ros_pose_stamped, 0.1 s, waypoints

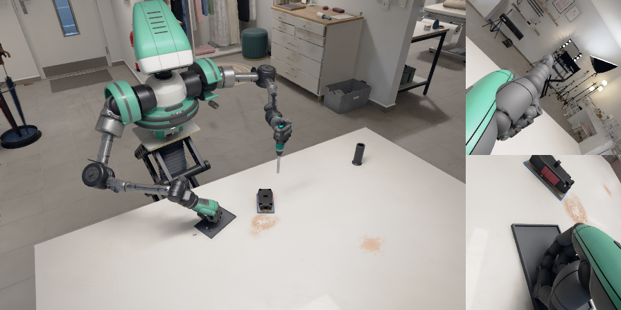R 495 -88 759, 4 7 -100, 49 87 8, 0, tips 18 39 106, 19 54 108, 7 43 74, -10 40 66, -22 39 59. L 580 151 1104, 34 -94 0, -94 -34 -3, 0, tips 66 -94 80, 22 -38 68, 5 -36 69, -11 -31 64, -27 -38 71. Base. Camera 1316 -553 1738, -67 47 -58, 60 80 -4
right_pose: {position: {x: 0.4947, y: -0.0884, z: 0.7586}, orientation: {x: 0.254, y: 0.966, z: 0.039, w: 0.011}}
right_gripper: {position: 0.0000}
right_thumb: {thumb_x: 0.0175, thumb_y: 0.0389, thumb_z: 0.1058}
right_index: {index_x: 0.0190, index_y: 0.0535, index_z: 0.1078}
right_middle: {middle_x: 0.0066, middle_y: 0.0432, middle_z: 0.0742}
right_ring: {ring_x: -0.0103, ring_y: 0.0404, ring_z: 0.0655}
right_little: {little_x: -0.0216, little_y: 0.0389, little_z: 0.0591}
left_pose: {position: {x: 0.5801, y: 0.1506, z: 1.1037}, orientation: {x: 0.574, y: -0.416, z: 0.584, w: 0.395}}
left_gripper: {position: 0.0000}
left_thumb: {thumb_x: 0.0658, thumb_y: -0.0945, thumb_z: 0.0797}
left_index: {index_x: 0.0218, index_y: -0.0376, index_z: 0.0679}
left_middle: {middle_x: 0.0048, middle_y: -0.0356, middle_z: 0.0688}
left_ring: {ring_x: -0.0110, ring_y: -0.0308, ring_z: 0.0644}
left_little: {little_x: -0.0274, little_y: -0.0377, little_z: 0.0709}
base: {forward: 0.0000, left: 0.0000, turn_left: 0.000}

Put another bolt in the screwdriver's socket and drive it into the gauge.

right_pose: {position: {x: 0.4947, y: -0.0886, z: 0.7584}, orientation: {x: 0.256, y: 0.966, z: 0.039, w: 0.012}}
right_thumb: {thumb_x: 0.0181, thumb_y: 0.0414, thumb_z: 0.1045}
right_index: {index_x: 0.0196, index_y: 0.0501, index_z: 0.1063}
right_middle: {middle_x: 0.0066, middle_y: 0.0432, middle_z: 0.0722}
right_ring: {ring_x: -0.0103, ring_y: 0.0406, ring_z: 0.0650}
right_little: {little_x: -0.0210, little_y: 0.0394, little_z: 0.0581}
left_pose: {position: {x: 0.5794, y: 0.1510, z: 1.1035}, orientation: {x: 0.573, y: -0.417, z: 0.583, w: 0.398}}
left_thumb: {thumb_x: 0.0641, thumb_y: -0.0962, thumb_z: 0.0799}
left_index: {index_x: 0.0217, index_y: -0.0392, index_z: 0.0637}
left_middle: {middle_x: 0.0050, middle_y: -0.0382, middle_z: 0.0643}
left_ring: {ring_x: -0.0119, ring_y: -0.0336, ring_z: 0.0602}
left_little: {little_x: -0.0274, little_y: -0.0378, little_z: 0.0690}
base: {forward: 0.0000, left: -0.0003, turn_left: 0.000}
